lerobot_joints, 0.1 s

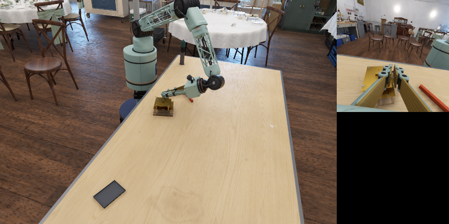R joints 63 61 80 -35 95 157, 165 -696 106, -82 37 -43, 41 91 0, 6. Torso joints 50. Base. Camera 54 -1917 867, 9 80 -59, 100 -9 2
{"j1.pos": 63.3, "j2.pos": 61.1, "j3.pos": 80.3, "j4.pos": -34.6, "j5.pos": 95.3, "j6.pos": 156.8, "grip.pos": 3, "t1.pos": 49.6, "forward.pos": 0.0, "left.pos": 0.0, "turn_left.pos": 0.0}

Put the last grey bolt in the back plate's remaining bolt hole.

{"j1.pos": 63.2, "j2.pos": 61.5, "j3.pos": 79.7, "j4.pos": -34.6, "j5.pos": 95.5, "j6.pos": 156.7, "grip.pos": 0, "t1.pos": 49.6, "forward.pos": 0.0, "left.pos": 0.0, "turn_left.pos": 0.0}
